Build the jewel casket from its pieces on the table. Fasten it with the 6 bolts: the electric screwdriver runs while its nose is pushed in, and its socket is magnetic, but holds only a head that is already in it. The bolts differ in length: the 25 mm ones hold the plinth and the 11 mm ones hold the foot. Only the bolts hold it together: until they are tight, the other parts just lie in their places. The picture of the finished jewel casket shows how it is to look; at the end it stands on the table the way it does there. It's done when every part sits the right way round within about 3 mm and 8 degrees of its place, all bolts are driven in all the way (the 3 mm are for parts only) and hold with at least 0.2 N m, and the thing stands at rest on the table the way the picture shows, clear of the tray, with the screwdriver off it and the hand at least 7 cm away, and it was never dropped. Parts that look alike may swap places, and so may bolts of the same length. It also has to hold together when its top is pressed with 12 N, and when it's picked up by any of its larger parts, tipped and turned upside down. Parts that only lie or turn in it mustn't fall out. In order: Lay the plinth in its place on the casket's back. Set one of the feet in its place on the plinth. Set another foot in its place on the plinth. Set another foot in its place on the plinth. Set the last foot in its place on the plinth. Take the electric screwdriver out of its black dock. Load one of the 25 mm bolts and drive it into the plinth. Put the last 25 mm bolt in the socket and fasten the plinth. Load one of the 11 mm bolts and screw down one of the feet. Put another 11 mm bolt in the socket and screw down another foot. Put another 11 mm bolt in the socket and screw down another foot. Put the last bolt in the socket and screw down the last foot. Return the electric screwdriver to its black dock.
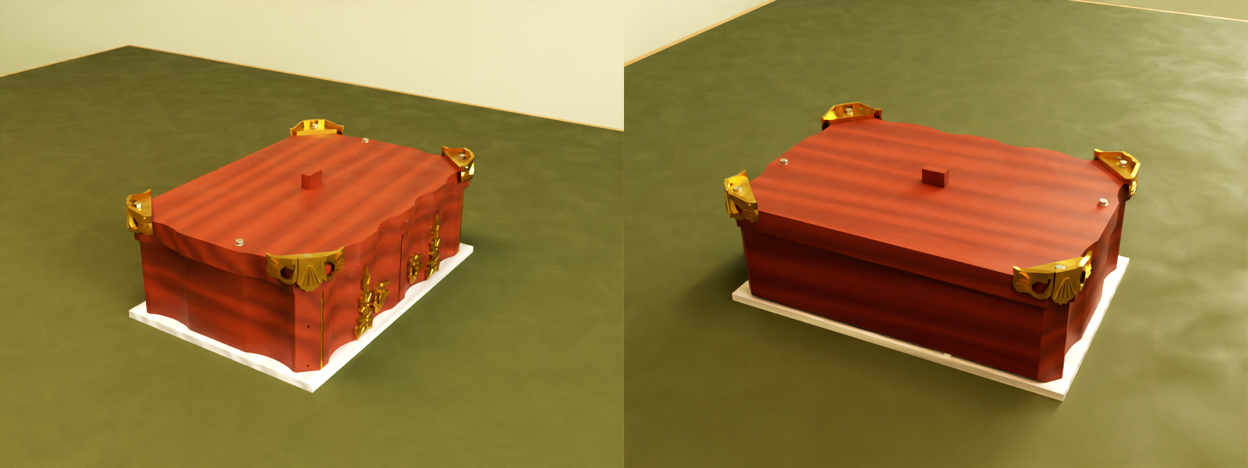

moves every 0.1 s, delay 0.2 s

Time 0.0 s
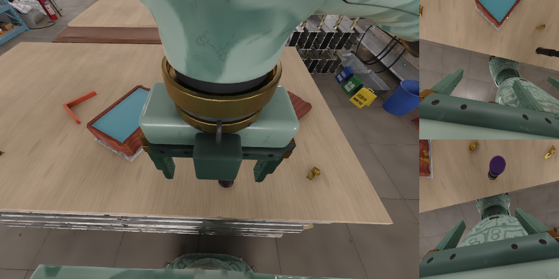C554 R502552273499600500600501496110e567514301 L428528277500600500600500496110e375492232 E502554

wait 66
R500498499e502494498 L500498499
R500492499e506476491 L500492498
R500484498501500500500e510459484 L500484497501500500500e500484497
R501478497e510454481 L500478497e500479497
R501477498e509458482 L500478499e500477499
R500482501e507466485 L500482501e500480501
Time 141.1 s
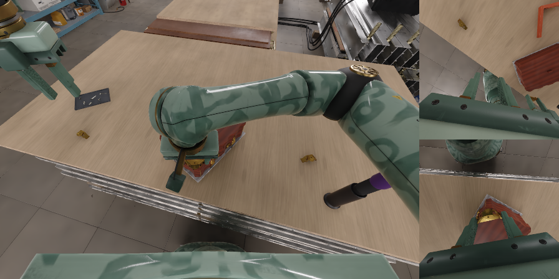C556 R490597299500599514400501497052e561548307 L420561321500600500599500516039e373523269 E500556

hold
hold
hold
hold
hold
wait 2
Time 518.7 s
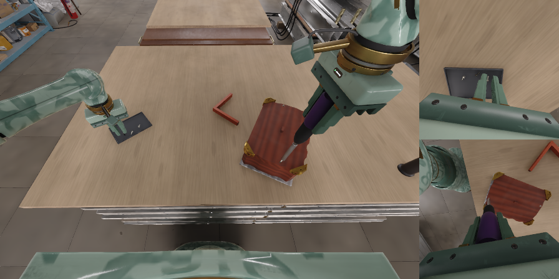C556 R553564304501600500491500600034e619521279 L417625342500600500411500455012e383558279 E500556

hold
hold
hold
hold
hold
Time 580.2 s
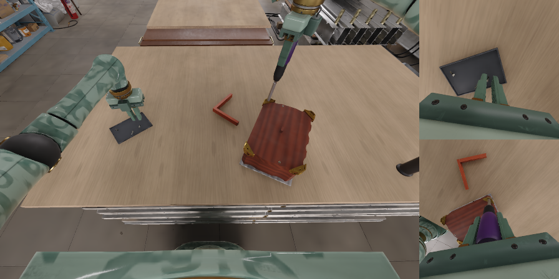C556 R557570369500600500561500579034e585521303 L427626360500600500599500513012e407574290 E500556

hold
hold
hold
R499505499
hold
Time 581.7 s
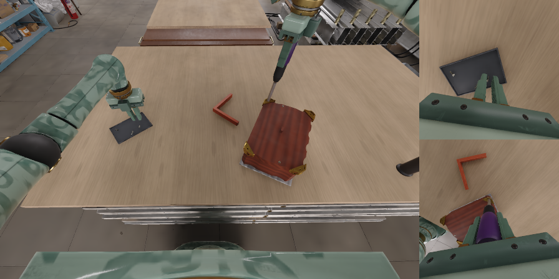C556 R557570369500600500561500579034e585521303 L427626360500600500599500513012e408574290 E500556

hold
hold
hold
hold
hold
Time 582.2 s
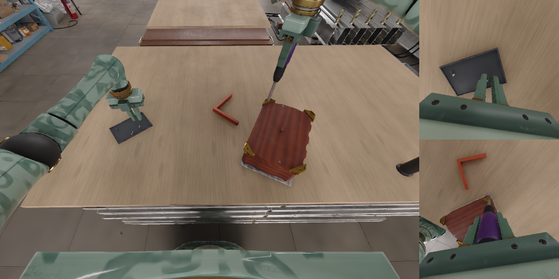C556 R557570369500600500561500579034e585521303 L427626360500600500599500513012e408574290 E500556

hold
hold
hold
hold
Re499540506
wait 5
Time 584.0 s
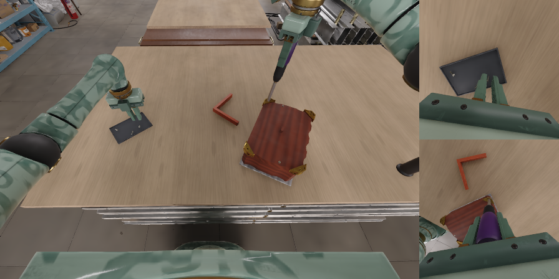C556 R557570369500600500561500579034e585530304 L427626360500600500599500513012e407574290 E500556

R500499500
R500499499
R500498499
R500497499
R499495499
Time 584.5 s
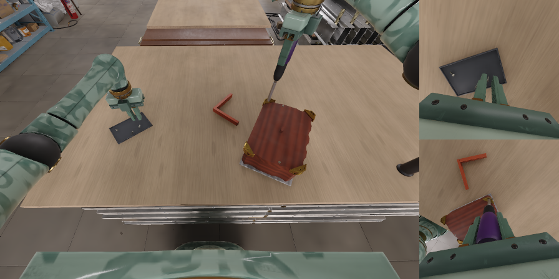C556 R557569369500600500561500579034e584530304 L427626360500600500599500513012e407574290 E500556

R499493499
R499490498
R500489498
R501487498
R500486499
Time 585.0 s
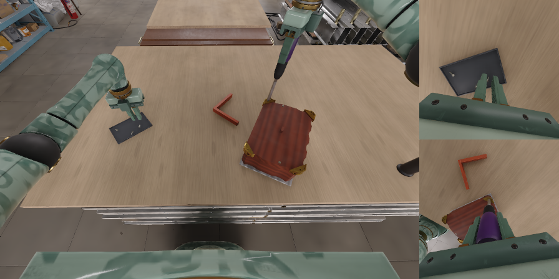C556 R557567369500600500561500579034e584528304 L427625360500600500599500513012e407574290 E500556

R500486499
R500488499
R500491500
hold
hold
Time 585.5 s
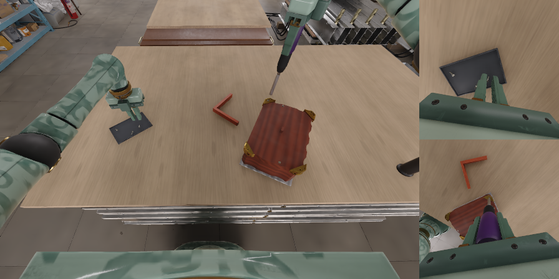C556 R557561369500600500561500579034e583525304 L427626360500600500599500513012e407574290 E500556

hold
hold
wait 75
L500501499
L500503498
L500504498
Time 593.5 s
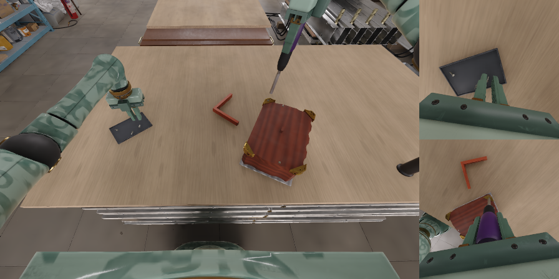C556 R557560369500600500561500579034e582524304 L427626360500600500599500513012e407574290 E500556

L500504498
L501504498
L501504498
L501504497500501500500
L501505497
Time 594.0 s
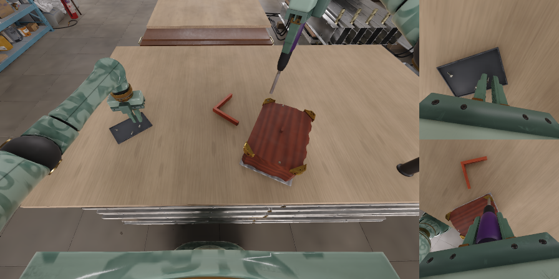C556 R557560369500600500561500579034e582524304 L427628359500600500599500513012e408575289 E500556

L500505497
L500504498
L500504499
L500503499
L500502499
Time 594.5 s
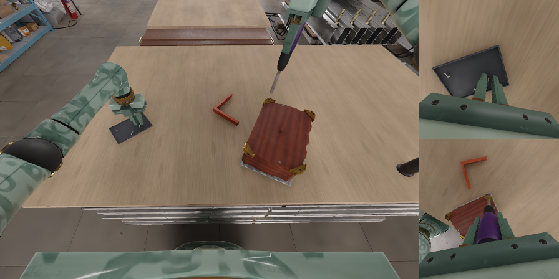C556 R557560369500600500561500579034e582524304 L427631358500600500599500512012e408576289 E500556

L500502500
hold
L500501499
L500501499
hold
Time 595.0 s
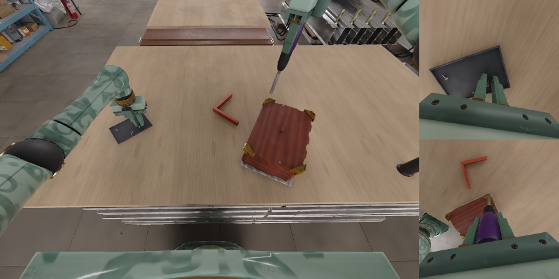C556 R557560369500600500561500579034e582524304 L427633358500600500599500512012e408577288 E500556

R500498499 L500500500
hold
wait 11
L500499500500500500496
hold
hold
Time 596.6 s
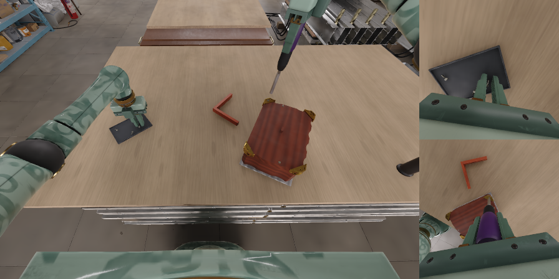C556 R557560369500600500561500579034e582524304 L427633359500600500599500512012e408577289 E500556

hold
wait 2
L500499499500500500504
L501499498500500500504
L501500497500500500497
L500500496
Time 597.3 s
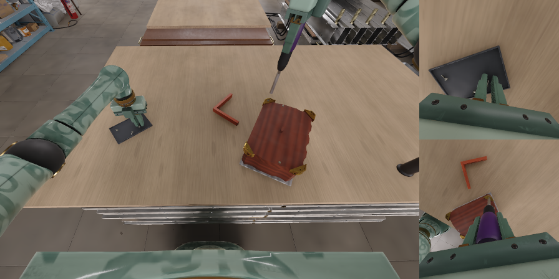C556 R557560369500600500561500579034e582524304 L427633359500600500599500512010e408577289 E500556

L500500496
hold
L500501499
L500501499500500500497
hold
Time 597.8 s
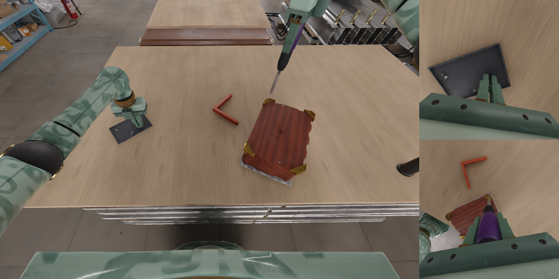C556 R557560369500600500561500579034e582524304 L428633358500600500599500512005e407577288 E500556

hold
hold
hold
L500501499500500500504
hold
hold
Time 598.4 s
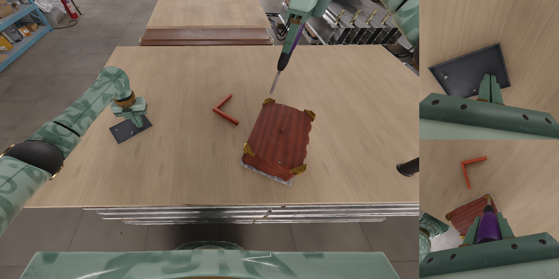C556 R557560369500600500561500579034e582524304 L428633358500600500599500512001e407577288 E500556

hold
hold
hold
hold
hold
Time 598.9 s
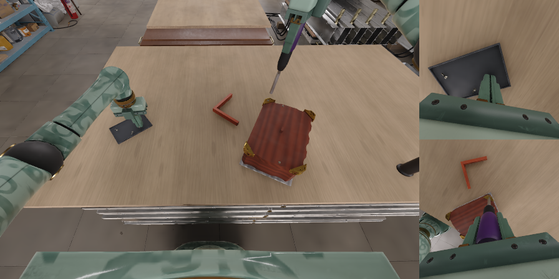C556 R557560369500600500561500579034e582524304 L428633358500600500599500512001e407577288 E500556

hold
hold
hold
hold
hold
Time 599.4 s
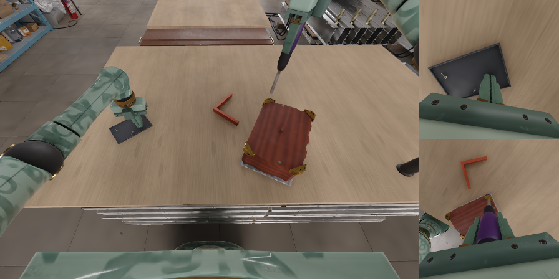C556 R557560369500600500561500579034e582524304 L428633357500600500599500512001e407577288 E500556

hold
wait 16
L500500499
L499492499501502500500
L499481499502505499500
L503473499505515498500
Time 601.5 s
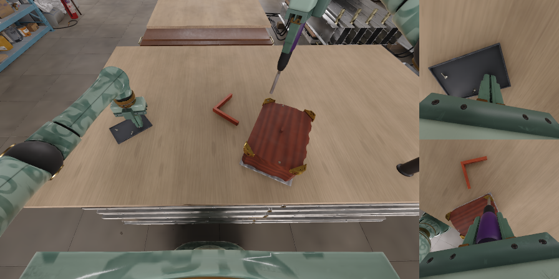C556 R557560369500600500561500579034e582524304 L428633357500600500599500512002e407577288 E500556

L509472499509527497500
L513473498512532497500
L515475496513534498500
L517476495514534499500
L519476495515534500500
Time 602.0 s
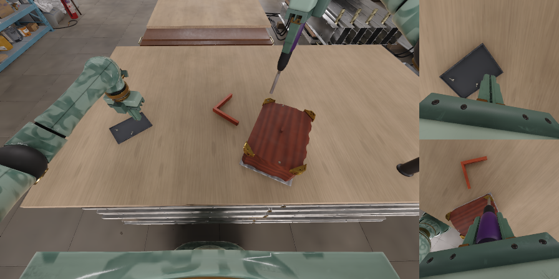C556 R557560369500600500561500579034e582524304 L432619357507599515595498469002e398577282 E500556

L520480495516533502500
L522486495516532504500
L525492493517532505500e499513487
L526496491519531507500
L527497491520530509500
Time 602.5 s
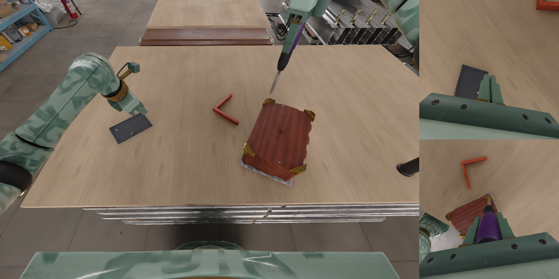C556 R557560369500600500561500579034e582524304 L443609354519592535557519420002e395580276 E500556

L529497492520529510500
L529498492521528510500
L529498491521528512500
L528497490522526513500
L527497490523525514500
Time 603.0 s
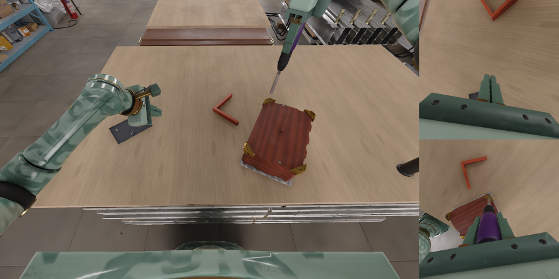C556 R557560369500600500561500579034e582524304 L459607350529578555501557418002e395587269 E500556

R491497495 L527497490523524515500
R478496489500499500500 L528497490523523516500
R469495483500497500500 L528497489524522517500
R464495479500497500500 L527496490525520518500
R461496477500497500500 L527496490526518519500
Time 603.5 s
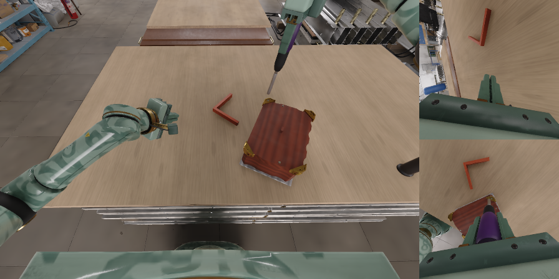C556 R552559367500600500561500579034e582524304 L473606345537562569454577455002e396589266 E500556

R458496477500497500500 L527496489526517520500
R458494476499497500500 L526497489526516520500
R459493476499497500500 L527499489527515521500
R459493477500497501500 L528501489527513522500
R459494478500497501500 L527501491527511521500
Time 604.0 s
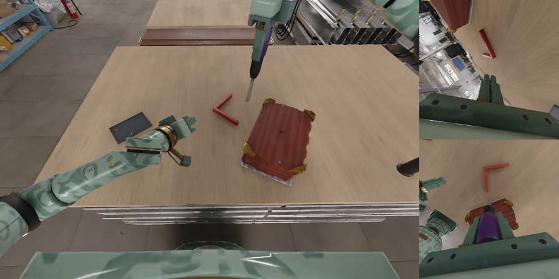C556 R531557355501600500556500583034e579521304 L488604340544541580421560513002e399592265 E500556

R461497479500497500500 L525501497527509520500
R464499480500498500500 L521502505525508520500
R474503485500499500500 L516502510517505514500
R488507492500499500500 L511501511508502506500
R496508497 L506500509502501502500
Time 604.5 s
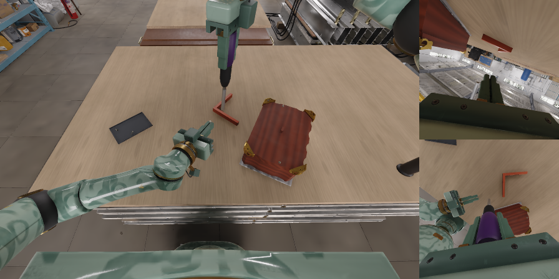C556 R509556344500600500552500585034e568517305 L503605338549517585413508549002e407595268 E500556

R499505499 L503500506
R499502499 L500500504
L500500502
R500500499
hold
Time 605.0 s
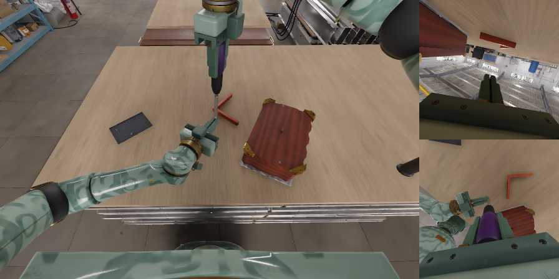C556 R505560342500600500551500586034e566519306 L506606342550514585414499551002e410595271 E500556

hold
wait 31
R500500499500499500500
R501501498
R501502498
R500501499
